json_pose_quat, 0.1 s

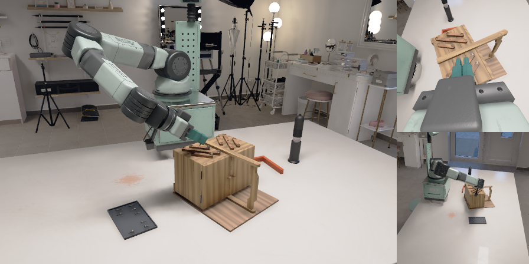R 388 -55 212, -9 83 -56, 100 10 -2, 6. Camera 1160 -375 549, -87 35 -35, 37 93 2
{"arm": {"position": [0.388, -0.055, 0.212], "rotation": [0.354, -0.596, -0.651, -0.310], "gripper": 0.006}}

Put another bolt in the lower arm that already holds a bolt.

{"arm": {"position": [0.390, -0.076, 0.205], "rotation": [0.451, -0.543, -0.588, -0.396], "gripper": 0.000}}
